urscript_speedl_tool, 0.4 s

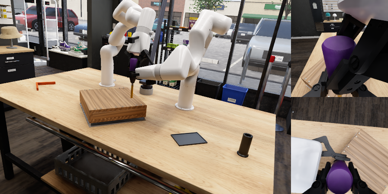R -37 209 1038, -19 90 -40, -90 0 43, 36. L -37 257 1031, -78 25 57, 59 0 81, 36. Camera 522, 3 34 94, 100 -9 0

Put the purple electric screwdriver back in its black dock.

speedl(in_tool([0.000, 0.000, 0.000, 0.00, 0.00, 0.00]), a=5) # right
rq_move(252) # right
speedl(in_tool([0.000, 0.000, 0.000, 0.00, 0.00, 0.00]), a=5) # left
rq_move(252) # left
